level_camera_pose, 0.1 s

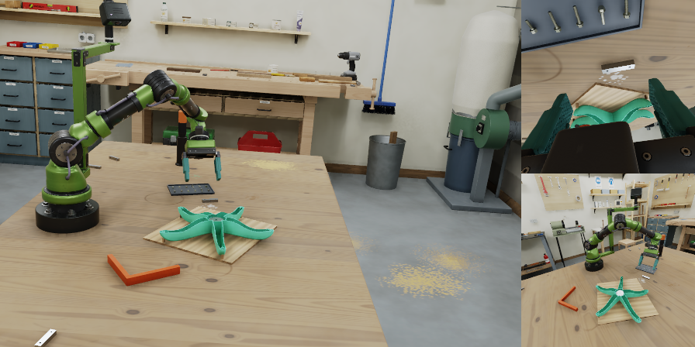R -151 552 1677, 18 81 -56, 95 0 30, 94. Camera 626, 2 30 95, 100 -7 0
R462638669518581444595500530094

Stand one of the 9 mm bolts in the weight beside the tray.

R458635673512591459596500529094
